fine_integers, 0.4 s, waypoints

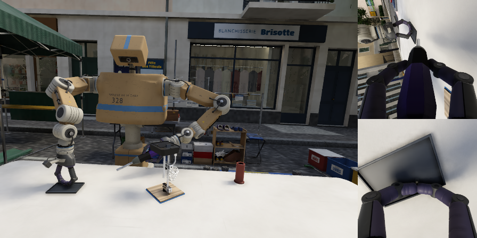R 455 -154 2, -2 -5 -100, -33 -94 5, 0, tips 0 -8 129, 0 6 130. L 318 160 101, 47 -81 -35, -15 32 -94, 27, tips 0 23 145, 0 -20 146. Base. Camera 1155 336 409, -99 -3 -14, -4 100 4
45503,-15406,204,30436,-5184,-130,0,0,-759,12890,0,576,12986,31790,15981,10104,-5805,22843,-15732,2678,0,2306,14550,0,-2032,14553,0,0,0

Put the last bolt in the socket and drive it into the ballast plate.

45471,-15394,1528,30438,-5192,-141,0,0,-202,12631,0,-371,12448,31772,15983,10186,-5805,22835,-15741,1231,0,-329,13424,0,1520,12730,2,-13,0
